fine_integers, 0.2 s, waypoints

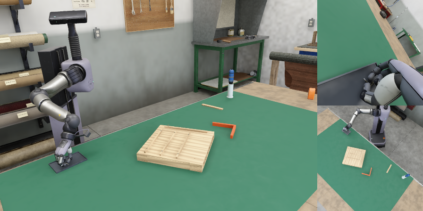R 224 -683 1, 0 0 -100, -30 -95 0, 3, tips 14 28 90, 15 51 92, 5 36 63, -8 34 55. Base. Camera 773 -1598 654, -11 92 -37, 99 10 -4
22417,-68319,134,31046,-4760,34,270,1418,2829,9010,1523,5111,9189,510,3607,6265,-829,3389,5536,0,0,0

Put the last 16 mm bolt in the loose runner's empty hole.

22370,-68301,-38,31041,-4740,42,290,1411,2838,9009,1493,5116,9124,508,3615,6284,-828,3391,5568,4,1,1
